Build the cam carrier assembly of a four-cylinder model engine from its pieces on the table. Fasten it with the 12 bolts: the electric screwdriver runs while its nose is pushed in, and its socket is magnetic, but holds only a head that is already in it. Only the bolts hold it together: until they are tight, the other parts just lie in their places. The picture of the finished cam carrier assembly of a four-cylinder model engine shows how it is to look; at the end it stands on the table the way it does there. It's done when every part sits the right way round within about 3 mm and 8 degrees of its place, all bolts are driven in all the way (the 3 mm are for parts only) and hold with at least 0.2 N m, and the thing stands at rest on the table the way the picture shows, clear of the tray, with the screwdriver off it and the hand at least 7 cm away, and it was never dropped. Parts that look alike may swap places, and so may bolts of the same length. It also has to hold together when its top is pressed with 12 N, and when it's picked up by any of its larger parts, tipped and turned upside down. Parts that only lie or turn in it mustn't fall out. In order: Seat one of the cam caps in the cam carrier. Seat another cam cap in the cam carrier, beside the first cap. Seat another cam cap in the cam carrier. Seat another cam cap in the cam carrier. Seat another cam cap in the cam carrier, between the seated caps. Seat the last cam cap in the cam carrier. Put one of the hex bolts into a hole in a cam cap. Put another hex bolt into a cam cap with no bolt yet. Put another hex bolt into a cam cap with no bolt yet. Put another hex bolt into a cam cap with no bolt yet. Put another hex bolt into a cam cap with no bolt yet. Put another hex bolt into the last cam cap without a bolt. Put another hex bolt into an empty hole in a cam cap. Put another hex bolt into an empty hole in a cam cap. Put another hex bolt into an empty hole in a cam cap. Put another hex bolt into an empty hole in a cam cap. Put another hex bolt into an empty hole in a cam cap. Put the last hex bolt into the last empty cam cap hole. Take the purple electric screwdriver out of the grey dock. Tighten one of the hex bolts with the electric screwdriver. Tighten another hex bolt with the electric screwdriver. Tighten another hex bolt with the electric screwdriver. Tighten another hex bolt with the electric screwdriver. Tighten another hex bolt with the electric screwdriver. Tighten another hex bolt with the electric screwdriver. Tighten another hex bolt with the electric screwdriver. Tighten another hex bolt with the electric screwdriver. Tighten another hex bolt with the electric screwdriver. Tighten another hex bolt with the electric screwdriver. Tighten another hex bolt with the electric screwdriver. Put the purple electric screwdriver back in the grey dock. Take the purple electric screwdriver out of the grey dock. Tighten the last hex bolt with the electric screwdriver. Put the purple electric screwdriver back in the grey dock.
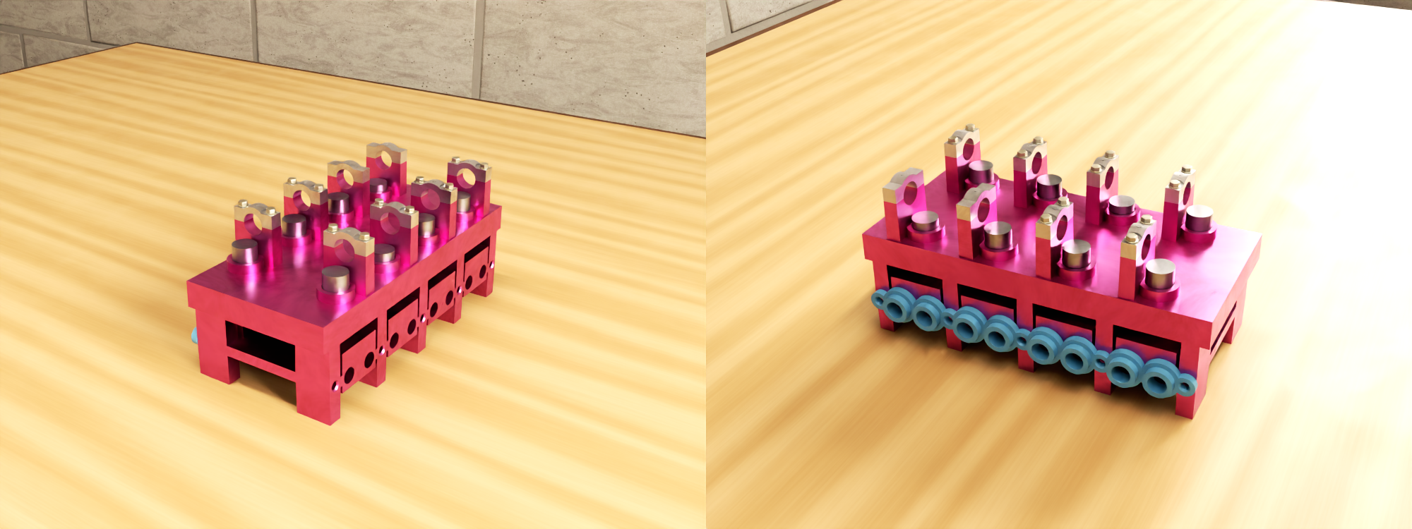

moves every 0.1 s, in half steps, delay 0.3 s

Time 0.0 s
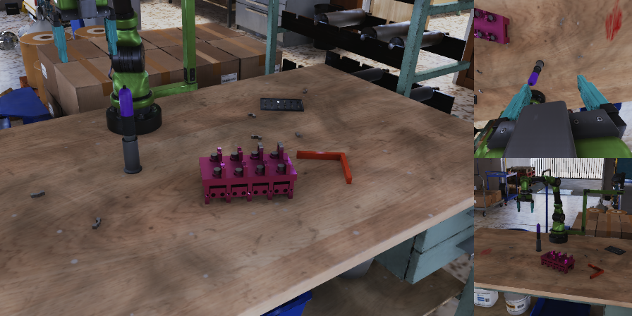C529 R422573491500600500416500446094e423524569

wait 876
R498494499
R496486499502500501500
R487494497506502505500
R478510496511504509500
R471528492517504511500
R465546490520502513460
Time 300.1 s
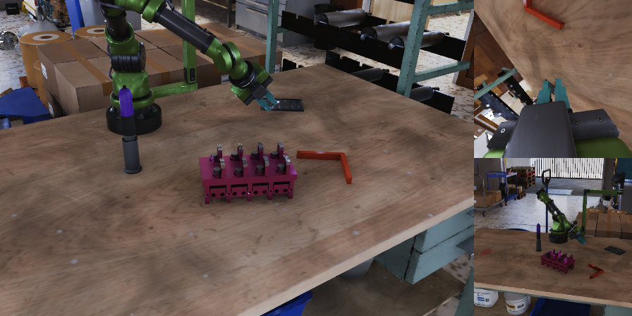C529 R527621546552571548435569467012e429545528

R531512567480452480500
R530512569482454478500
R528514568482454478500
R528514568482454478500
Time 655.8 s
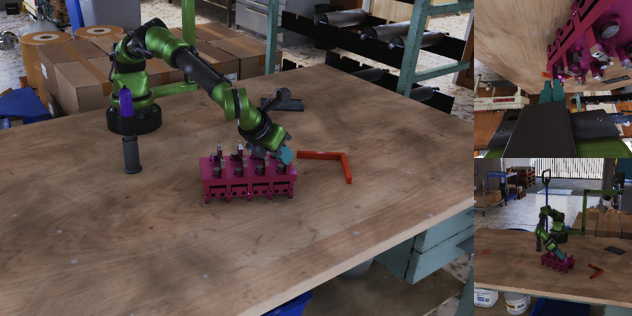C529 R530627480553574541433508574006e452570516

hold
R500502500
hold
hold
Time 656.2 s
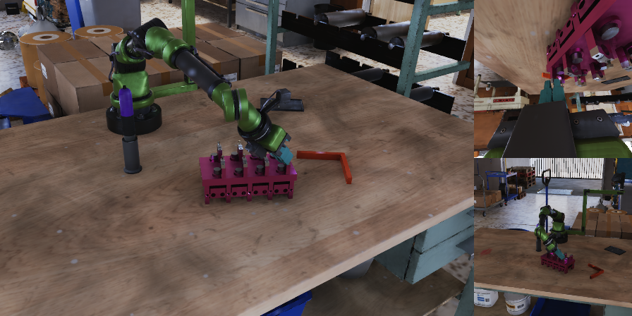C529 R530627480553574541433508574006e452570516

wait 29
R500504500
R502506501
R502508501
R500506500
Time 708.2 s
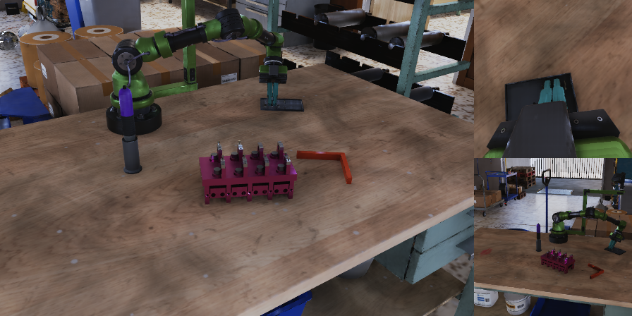C529 R534652617497576435400500505006e497579594

R490448490496502505500
R480438477493504512500e486462492
R467434461491506521500
R454436442489512527500
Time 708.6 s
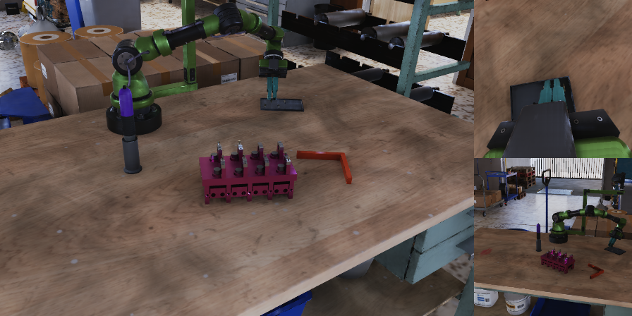C529 R533644616496576435400499505006e495573593

R446440430487518533500
R441444423492524537500
R442450419496530538500
R443456417502534537500
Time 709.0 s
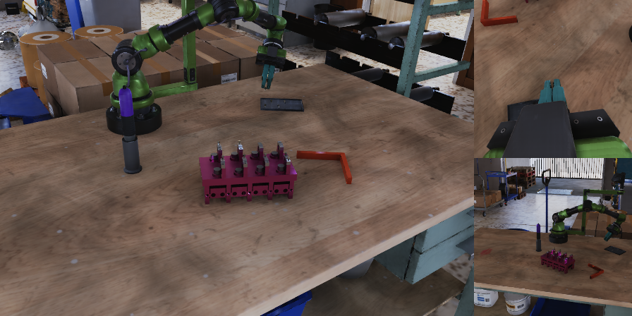C529 R524630604477568430403481514006e490563589

R443460420507538533500
R448460424513542528500
R455462427520544523500e469464465
R463464430528544517500e465462470
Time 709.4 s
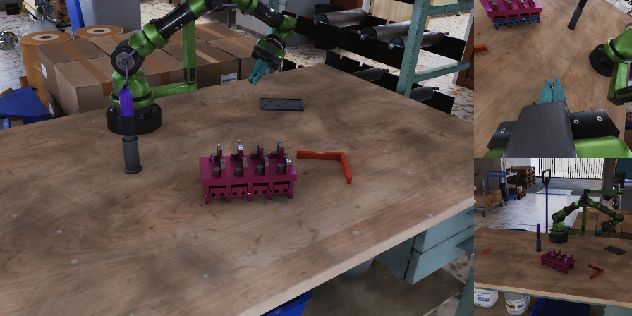C529 R512620587444558441417457535006e485554581

R468464434531544509500
R472468435532544502500
R478472437534542496500
R484474436534538489500
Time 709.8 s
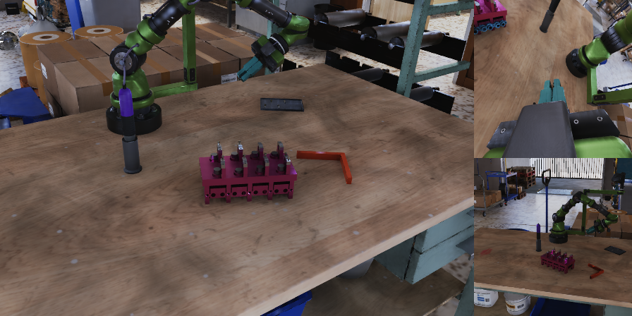C529 R503612572423558475438439549006e478547572

R488476435532536482500
R495480432530534475500
R500484429528532471500
R502486426524530466500
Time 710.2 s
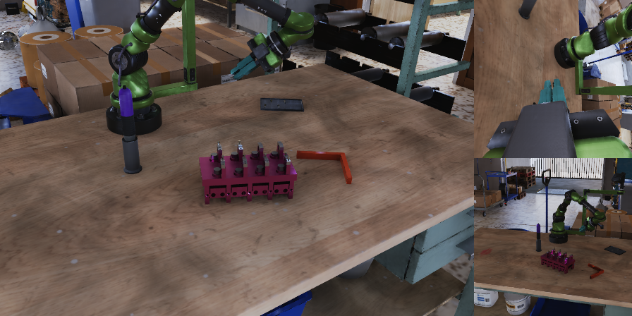C529 R499606558426566514448430549006e469543559

R505490425521528460500
R509492421516526457500
R514496414510526455500
R517498410506526454500
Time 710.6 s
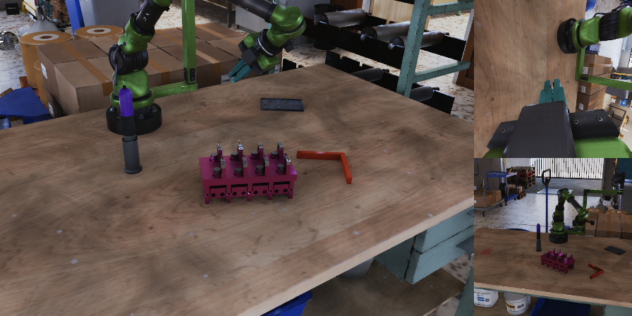C529 R500603542451576542441435549006e460540549

R521500408501526453500
R525504403497524452500
R528506400494526452500
R530510397492526455500
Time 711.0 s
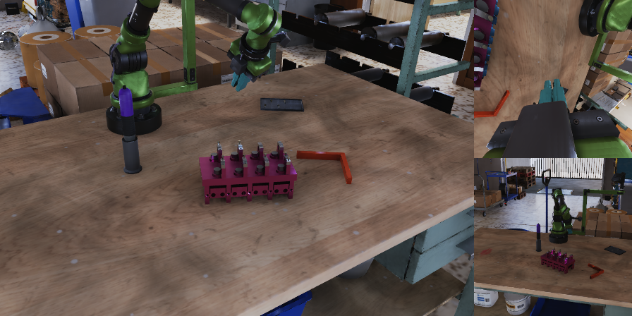C529 R504602523489584553432455558006e452541542

R534516395489528456500
R536526396489530459500
R534536402491528463500
R530548417492526468500
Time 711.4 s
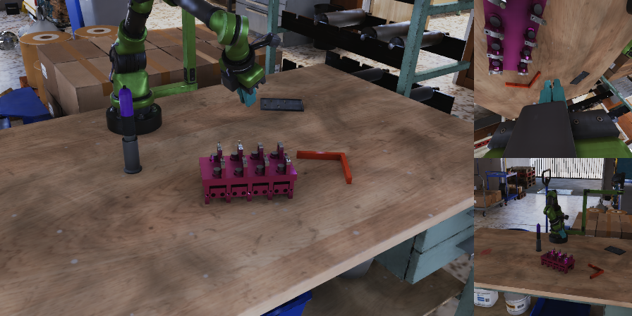C529 R510604500528584546434482573006e447544534

R524556437494522475500
R516556460497514485500
R510552480499508492500
R505542494498504496500
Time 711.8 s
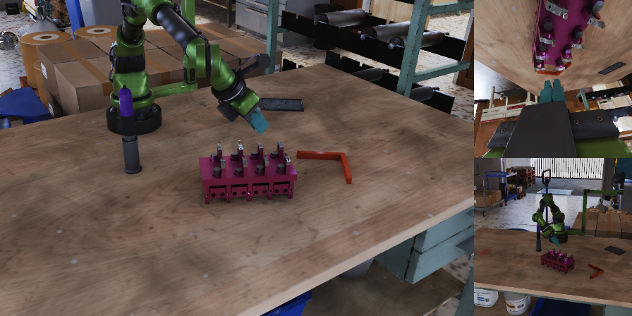C529 R517615480557576533448501586006e444551526

R503530500
R502522501
R502516501
R502510501
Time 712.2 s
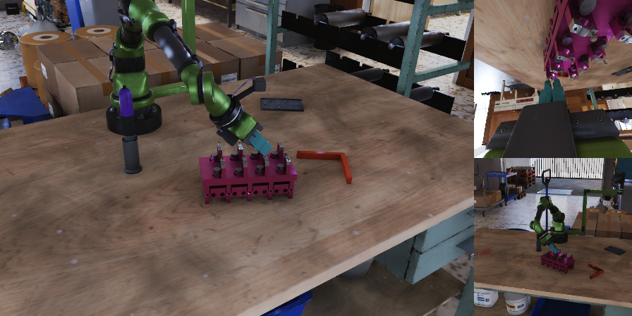C529 R518622479560574531451504587006e444554523

R500508503
R499506502
hold
R500502500
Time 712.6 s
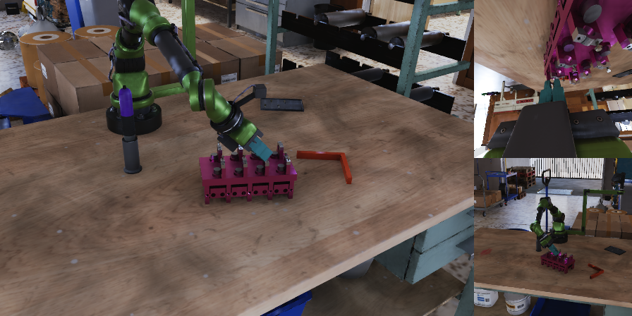C529 R518625479559574531451504587006e444555522

hold
hold
hold
hold
hold
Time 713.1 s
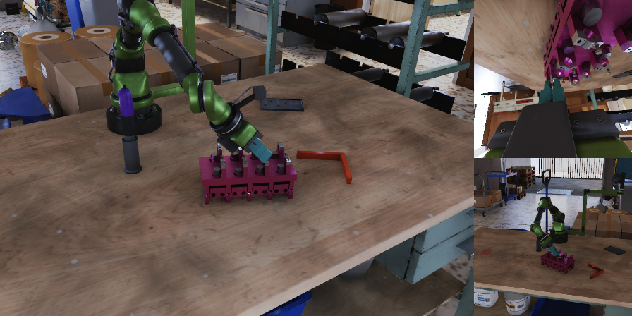C529 R518625479559574531451503587006e444555522

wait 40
R498502499
R497504498
R497504498
R498504499
R500504500
R499506502
hold
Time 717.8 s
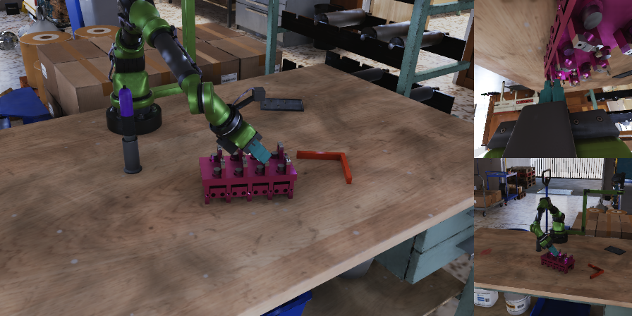C529 R518626478559574531451504587006e444556522

R498502499
hold
R501502498
hold
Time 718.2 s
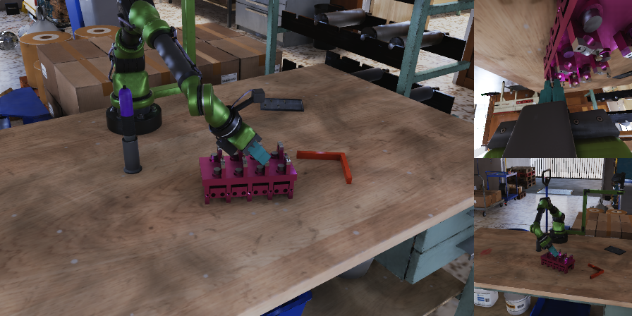C529 R517627479559574531451503587006e444556522

R500502500
R500502500
R500502500
hold
hold
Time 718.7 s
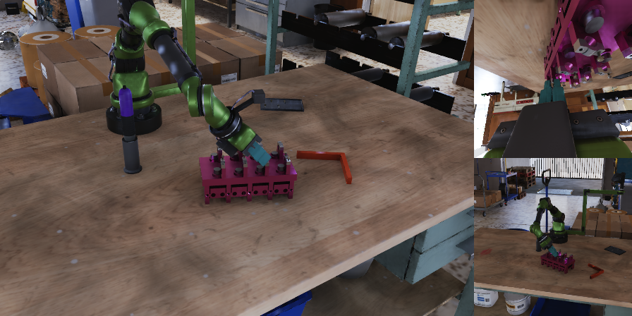C529 R517627478559574531451503587006e444556522

hold
hold
hold
hold
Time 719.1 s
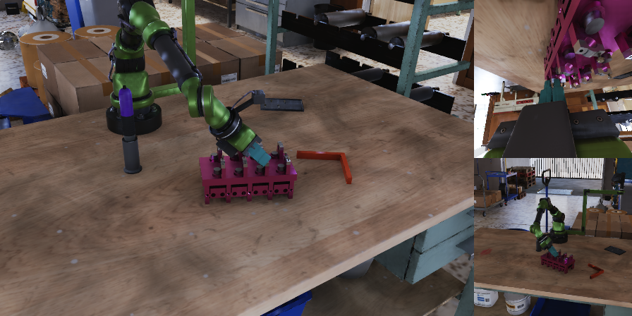C529 R517627478559574531451503587006e444556521

hold
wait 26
R500502500e494504495
R502506501
R502508501
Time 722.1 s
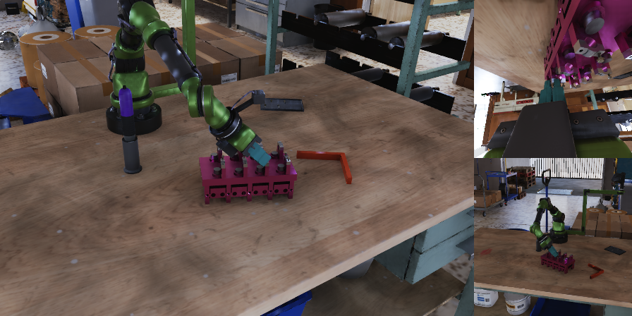C529 R517627478559574531451503587006e444556521

R500506503
R499504502
R500502500
R500502500
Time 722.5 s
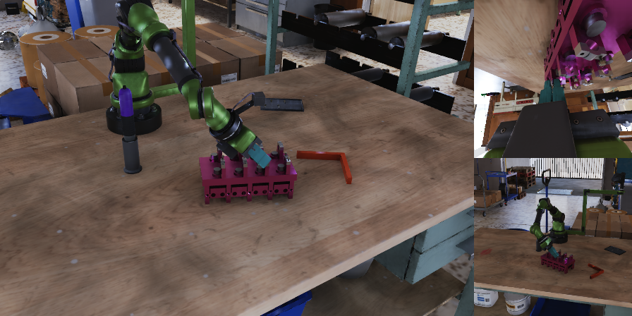C529 R518629479559574531451503587006e443557521

R500502500
R500502500
hold
hold
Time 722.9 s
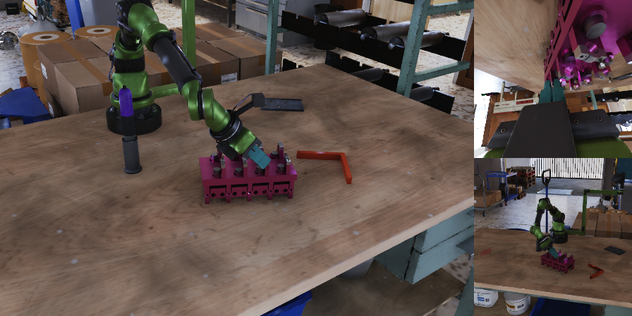C529 R518629479559574531451503587006e443557521

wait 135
R500500500500500500514
R500500500500500500505
hold
hold
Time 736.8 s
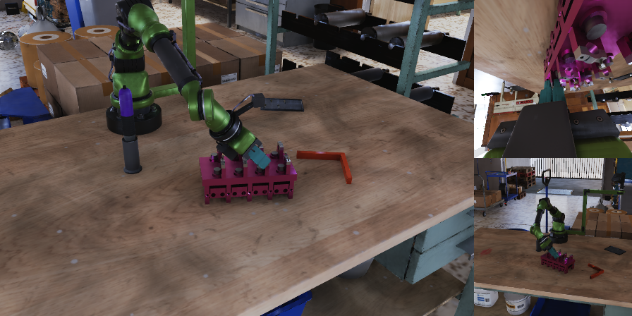C529 R518629479559574531451503587006e443557521

hold
hold
R500498500
R500488500
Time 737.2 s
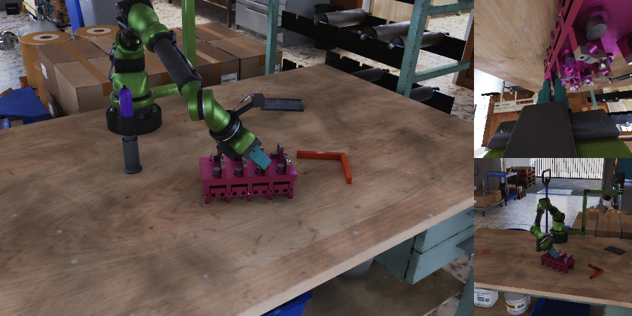C529 R518629479559574531451503587011e443557521

R500476500
R500462500
R499450502
R496440512502498504500
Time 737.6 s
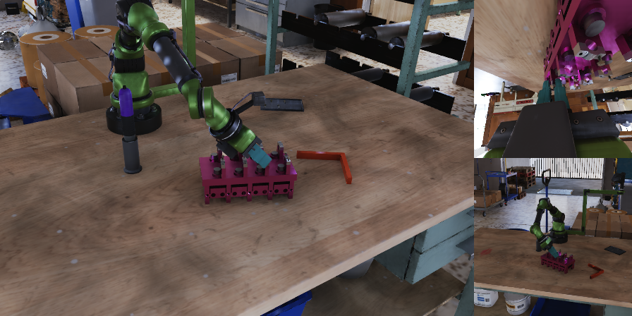C529 R518627479559574531451504587011e443556521

R490434525504496508500
R480430545506492512500
R471430563509488517503
R467434575510488523500
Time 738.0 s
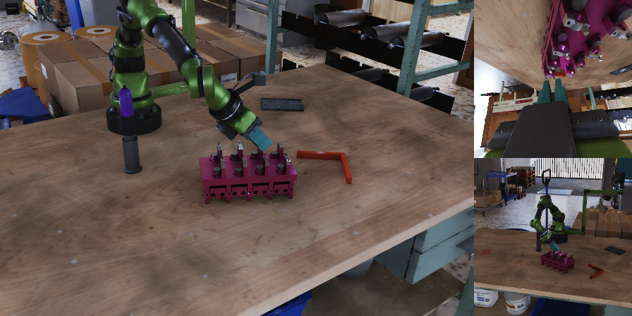C529 R517614481557576532449501586011e443551526

R462442582509486525500
R458450586508486529500
R454458591508484532496
R453466593506484535500
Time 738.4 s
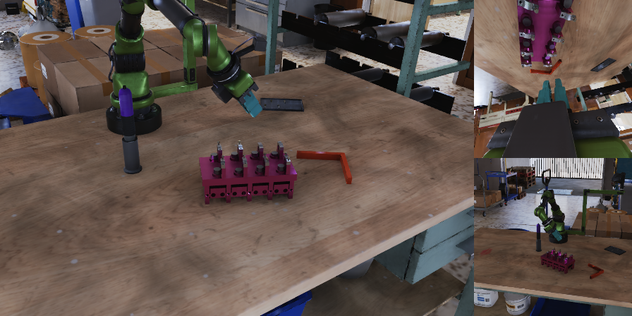C529 R509600497542581541443488581015e441541536

R450472593504482536500
R447476593502482540506
R446482595500480543500
R445484594496478545500
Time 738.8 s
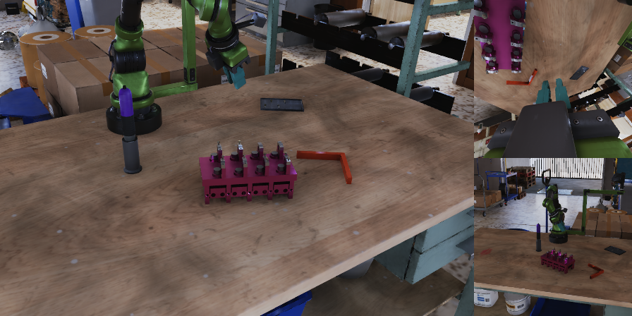C529 R499592516516587547439471574011e440533548

R445486589491474547500
R450490577487472546500
R458492564483472545500
R467496553478470541500
